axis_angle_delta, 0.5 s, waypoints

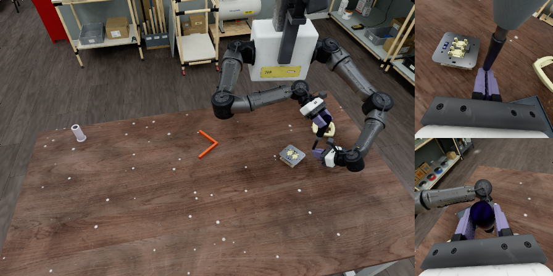R 502 101 1017, 69 58 -43, 64 -76 0, 37. L 516 116 819, -63 -61 -48, -69 72 0, 3. Base. Camera 1288 -386 1824, -66 -1 -75, 1 100 -2

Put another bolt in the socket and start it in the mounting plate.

right position: 0.0 -0.1 0.1; rotation: 0.75 -0.09 -0.65 0.2; gripper: 2.7
left position: 0.0 -0.1 0.0; rotation: -0.26 0.18 0.95 0.5; gripper: 0.0
base: 0.1 0.0 0.0
